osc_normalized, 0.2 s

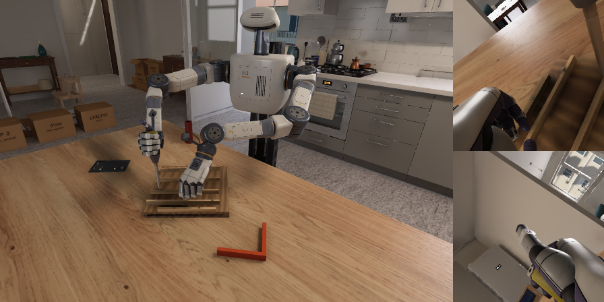R 743 -72 243, 19 95 23, 94 -25 24, 0, tips 68 94 79, 22 47 87, 5 43 83, -11 41 80, -29 46 76. L 731 12 43, 0 0 -100, -100 9 0, 3, tips 17 -34 107, 18 -60 108, 7 -43 74, -10 -40 66, -22 -39 59. Base. Camera 1347 425 564, -82 -38 -43, -43 90 1

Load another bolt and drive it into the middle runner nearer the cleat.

[0.004, 0.009, -0.004, 0.000, 0.000, 0.000, 1.00, 0.000, 0.000, 0.000, 0.000, 0.000, 0.000, 0.000, 0.000, 0.000, 0.000, 0.000, 0.000, 0.000, 0.000, 0.000, 0.000, 0.000, 0.000, 0.000, 0.000, 0.000, 0.93, 0.000, 0.000, 0.000, 0.000, 0.000, 0.000, 0.000, 0.000, 0.000, 0.000, 0.000, 0.000, 0.000, 0.000, 0.000, 0.000, 0.000, 0.000]
